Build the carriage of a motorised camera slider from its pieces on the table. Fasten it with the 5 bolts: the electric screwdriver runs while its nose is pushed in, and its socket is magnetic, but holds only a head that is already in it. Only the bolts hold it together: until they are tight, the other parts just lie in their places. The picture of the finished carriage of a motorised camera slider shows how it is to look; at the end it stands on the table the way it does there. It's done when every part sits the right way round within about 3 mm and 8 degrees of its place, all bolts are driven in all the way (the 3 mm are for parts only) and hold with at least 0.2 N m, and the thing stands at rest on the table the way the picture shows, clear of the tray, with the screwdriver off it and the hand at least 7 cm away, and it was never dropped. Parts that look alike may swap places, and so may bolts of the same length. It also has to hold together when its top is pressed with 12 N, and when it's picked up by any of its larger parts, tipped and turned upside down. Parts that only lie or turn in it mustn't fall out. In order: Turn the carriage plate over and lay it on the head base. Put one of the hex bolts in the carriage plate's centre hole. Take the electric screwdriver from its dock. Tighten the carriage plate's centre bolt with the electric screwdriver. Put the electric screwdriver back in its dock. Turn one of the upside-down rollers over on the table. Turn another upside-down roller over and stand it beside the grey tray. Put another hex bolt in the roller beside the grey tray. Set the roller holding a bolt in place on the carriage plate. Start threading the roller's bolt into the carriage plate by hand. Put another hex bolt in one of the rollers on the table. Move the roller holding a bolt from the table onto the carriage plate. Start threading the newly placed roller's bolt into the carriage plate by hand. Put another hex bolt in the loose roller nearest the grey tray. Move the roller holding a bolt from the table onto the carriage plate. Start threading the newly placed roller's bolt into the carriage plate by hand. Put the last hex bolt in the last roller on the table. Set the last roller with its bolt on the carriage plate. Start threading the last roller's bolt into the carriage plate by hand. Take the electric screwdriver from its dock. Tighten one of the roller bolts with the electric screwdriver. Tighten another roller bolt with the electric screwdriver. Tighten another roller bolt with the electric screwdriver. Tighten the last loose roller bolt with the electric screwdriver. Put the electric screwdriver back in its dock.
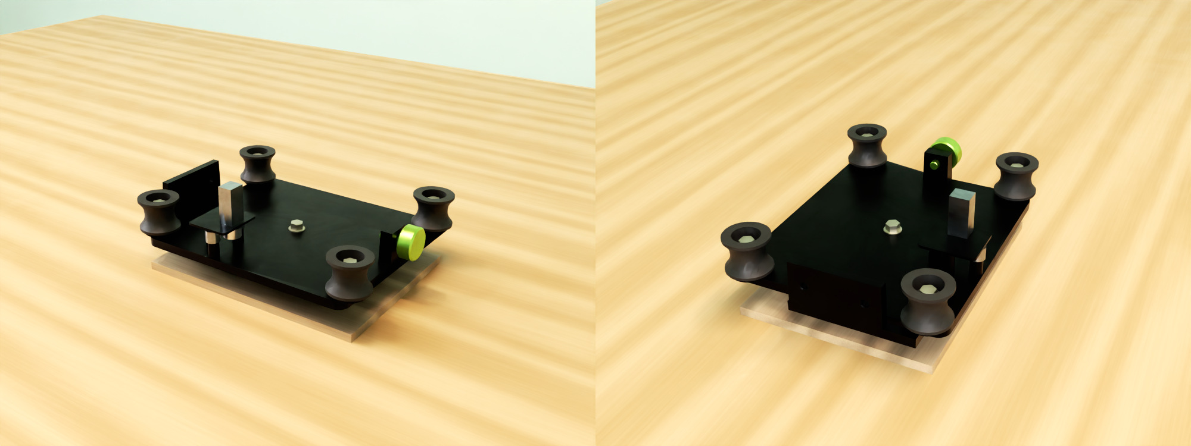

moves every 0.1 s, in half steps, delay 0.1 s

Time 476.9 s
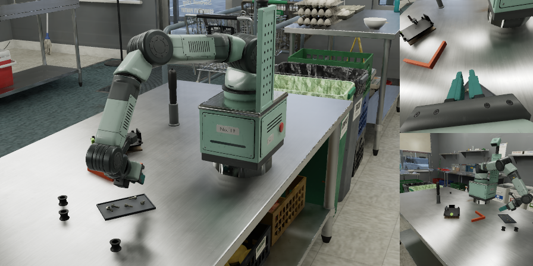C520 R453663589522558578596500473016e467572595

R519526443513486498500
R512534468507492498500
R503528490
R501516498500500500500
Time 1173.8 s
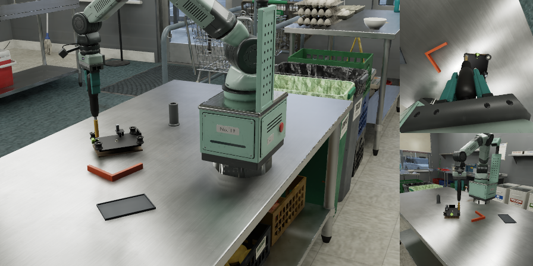C520 R406617672501600500443501582034e470519641

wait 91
R499498502500498500500
R497496510500492500500
R494496521500484500500
R488496534500476500500
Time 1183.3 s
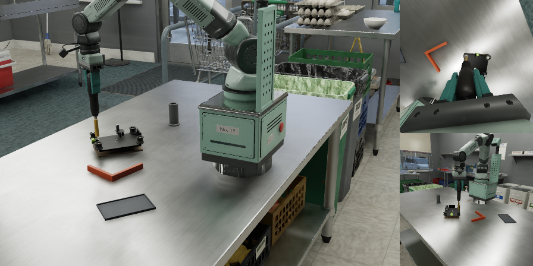C520 R405617674501600500440500580034e469519643

R485496543500470500500
R483494549500468500500
R484494552500466500500
R484494552499464502500
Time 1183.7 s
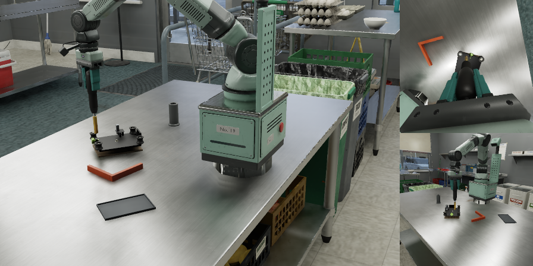C520 R402616683501600500425501566034e466521650

R483494551499464502500
R480496552502464501500
R481496549500466500500
R484496547500468500500
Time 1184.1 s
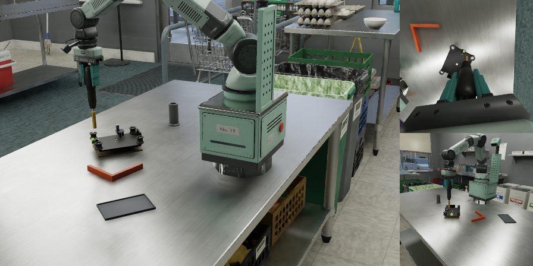C520 R399616693501600500410500544034e464524658

R488500540500474500500
R493510523500482500500
R497514511
R499510504
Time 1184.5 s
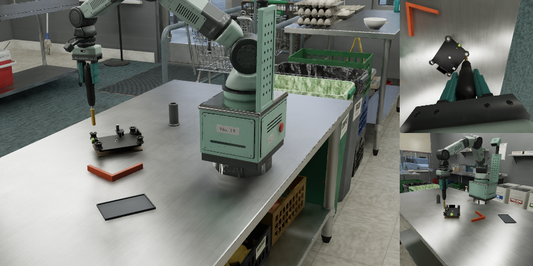C520 R397617700501600500404501529034e462527663

hold
R499498498500498500500
hold
hold
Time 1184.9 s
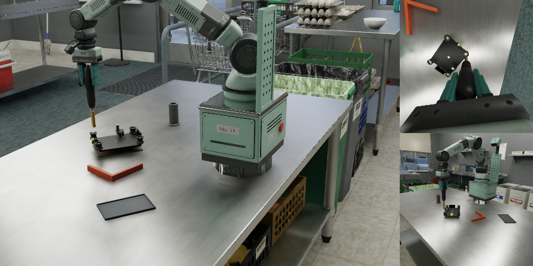C520 R397618700501600500404501528034e462527663

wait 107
R500500500
R501504498
R500508494
R498508491
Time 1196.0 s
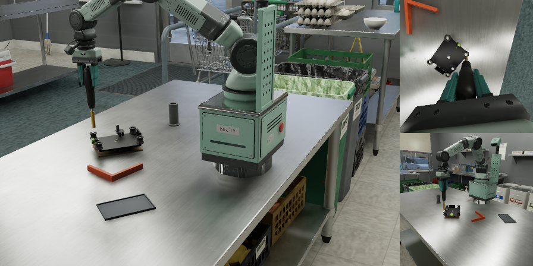C520 R397619700501600500404501528034e461527663

R496508493
R497508495
R497508497
R499508498
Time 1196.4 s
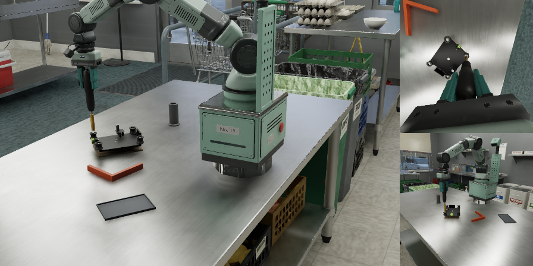C520 R396621699501600500404501528034e461528662

R498508499
R500506500
R500504500500512500500
R502502499500526500500
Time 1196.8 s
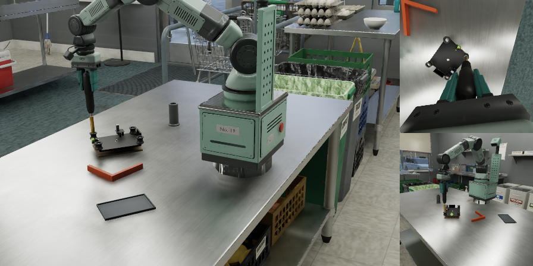C520 R396622699501600500405501531034e460529662

R502502499500536500500
R502502499500538500500
R502502499500560500500
R501502498500588500500
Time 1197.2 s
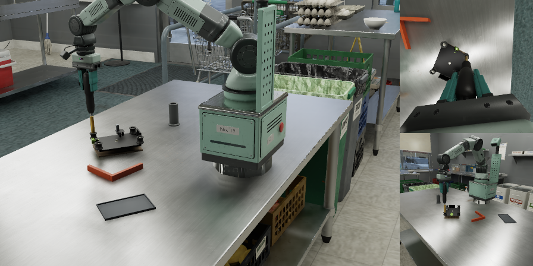C520 R396622698500600500418500558034e460530660

R501502498500588500500
R501504498500566500500
R502502499500566500500
R501500498500588500500
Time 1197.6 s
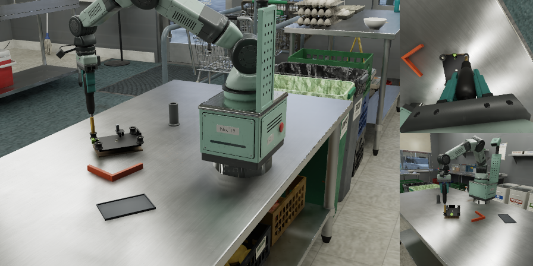C520 R397624698500600500461500592034e458532656

R501496498500588500500
R500498500500566500500
R500500500500534500500
R500502500500514500500
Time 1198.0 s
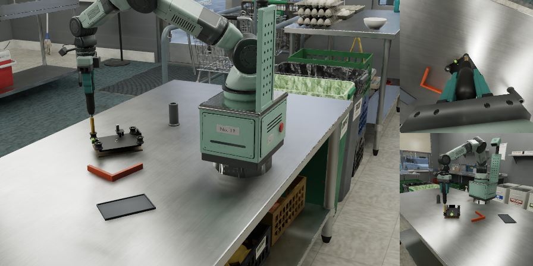C520 R397624698500600500507500600034e457534653

R500504500
R500506500
R500508500500500500500
R500510500
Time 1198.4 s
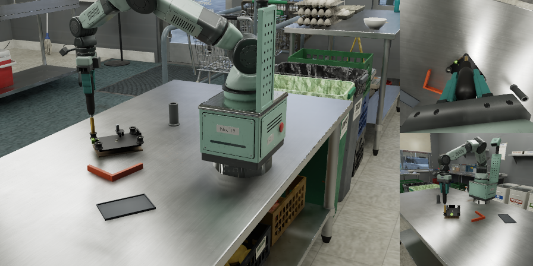C520 R397624698500600500509500600034e457534653

R502510501
hold
hold
hold
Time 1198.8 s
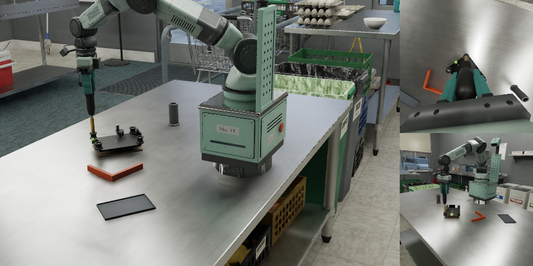C520 R397624698500600500509500600034e457534653

hold
hold
hold
hold
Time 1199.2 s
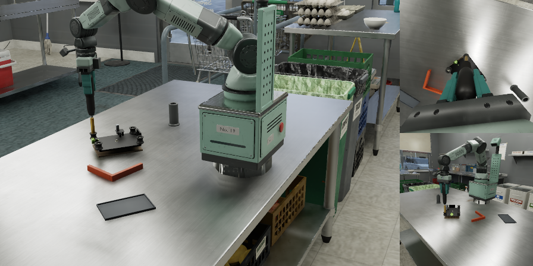C520 R397624698500600500509500600034e457534653

hold
hold
R502510499
R504514499
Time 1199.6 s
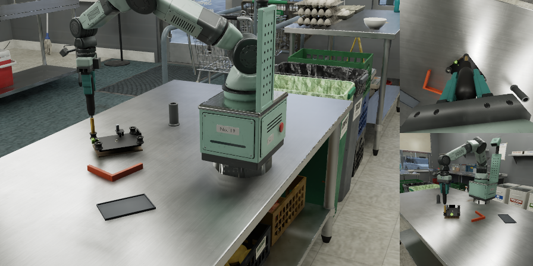C520 R397625698500600500509500600034e457534653

R509516498
R511516497
R512518495
R512518495
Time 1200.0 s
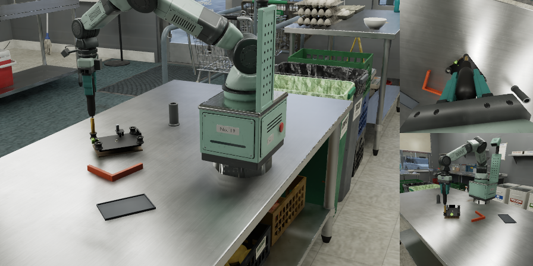C520 R397625698498600501509500600034e458533652

R511520497
R511520497
R509522497
hold
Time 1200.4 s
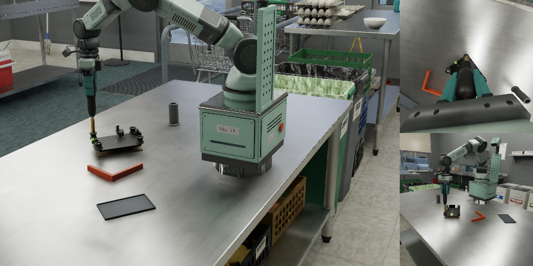C520 R398626698497600501509499600034e458532652

hold
R509522498
hold
R509522497
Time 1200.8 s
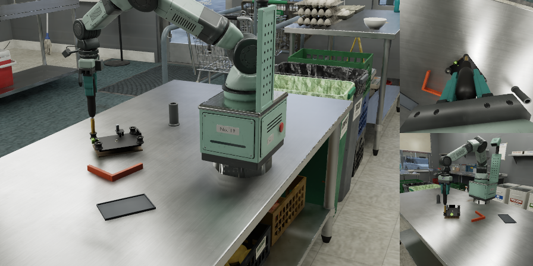C520 R398626698497600501509500600034e458532652

R509524497
hold
hold
hold
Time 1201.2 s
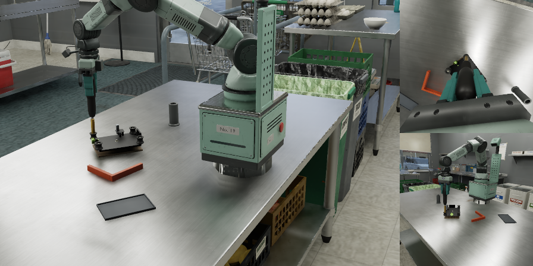C520 R398626698497600501508499600034e458532652

hold
hold
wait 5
Re497504518
hold
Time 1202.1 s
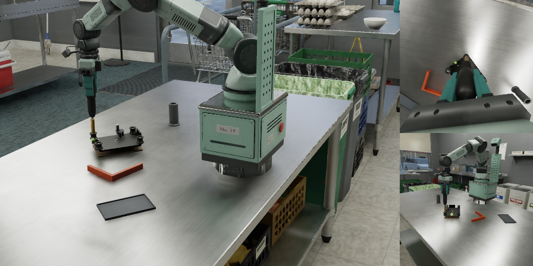C520 R398626698497600501509499600034e458532652

R509522498
R502522499
R495518503
R491482502
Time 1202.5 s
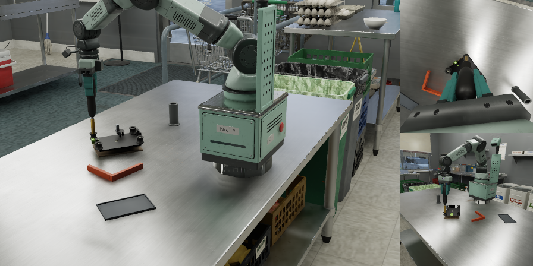C520 R397626698498600501509500600034e458533654

R494438500
R496434499
R498460501
hold
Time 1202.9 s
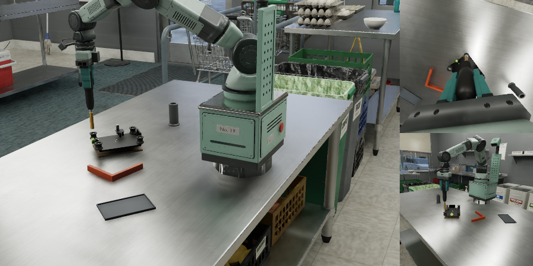C520 R396617698500600500509500600034e459530654

hold
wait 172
R501498502
R512496510500496500500
R527492523500492500500
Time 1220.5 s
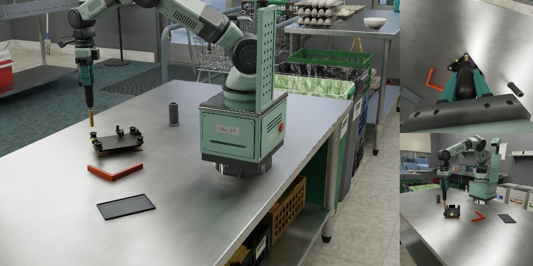C520 R396617698500600500509500600034e460529655

R545490539500484500500
R558490551500476500500
R573488562500472500500
R583486571500470500500
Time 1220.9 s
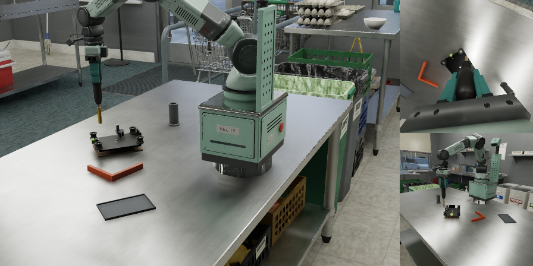C520 R406615706500600500496500600034e465523659

R589486573500468500500
R586488570501466498500
R586488570501466498500
R585486571500468500500
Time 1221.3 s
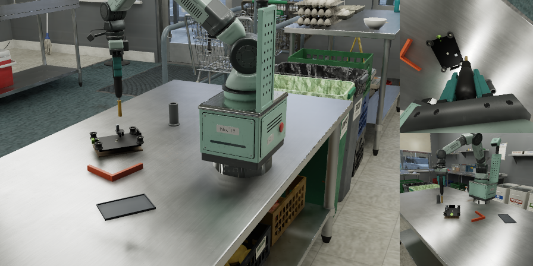C520 R424613721500600500473500596034e473515668

R585484571500468500500
R585486571500468500500
R585488571500468500500
R587488572500468500500
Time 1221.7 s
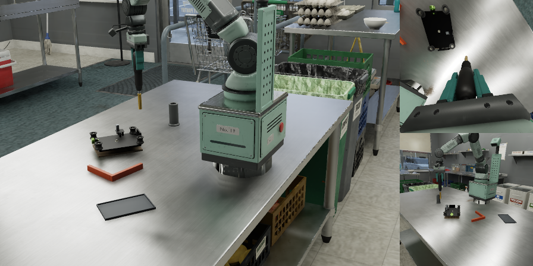C520 R442610736500600500451500587034e481510677

R582486568501468498500
R582486568501468498500
R577486565500470500500
R567488556500474500500
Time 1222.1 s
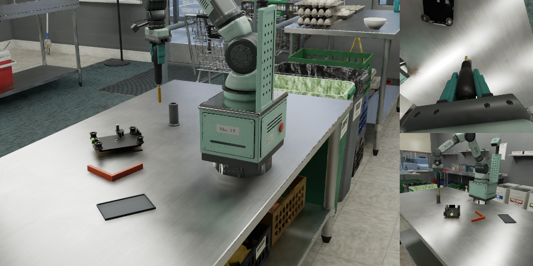C520 R459608750501600500433500574034e489508686

R545498539500482500500
R527510523500490500500
R510512509
hold
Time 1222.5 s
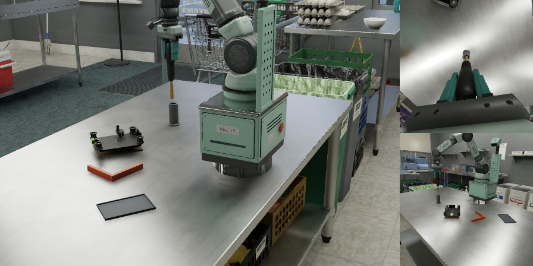C520 R468609757500600500425500566034e491509691

hold
hold
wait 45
R500500500
R501510498
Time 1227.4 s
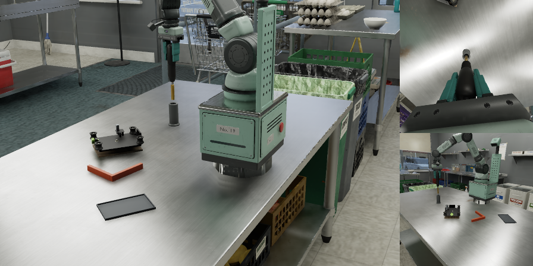C520 R468609757500600500425500566034e491509691

R502526499
R502548501
R501564502
R499572502
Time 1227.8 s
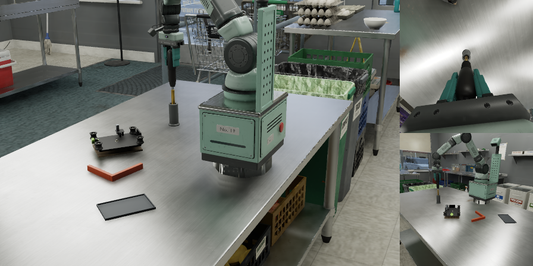C520 R468618757500600500425500566034e488512694

R500570500
R499558498
R499538498
R498516499
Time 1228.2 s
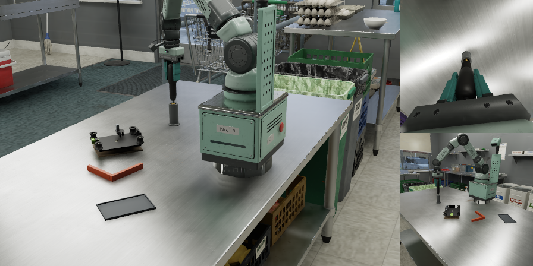C520 R467631757500600500425500566034e485518698

hold
hold
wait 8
R500502500
R501504502
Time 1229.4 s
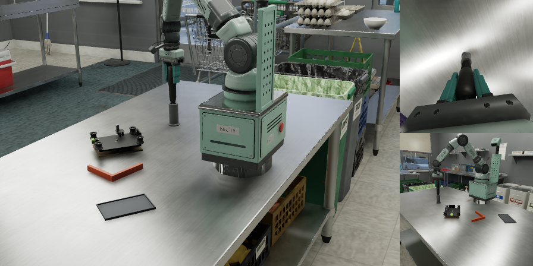C520 R467631757500600500425500566034e485518699

R501508502
R499508502
R498508499
R499506498
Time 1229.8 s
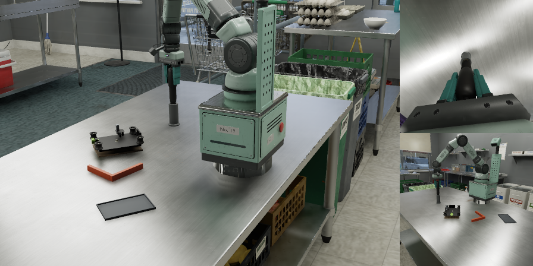C520 R467633757500600500425500566034e484519700

R501508498
R500508500
R498506499
hold
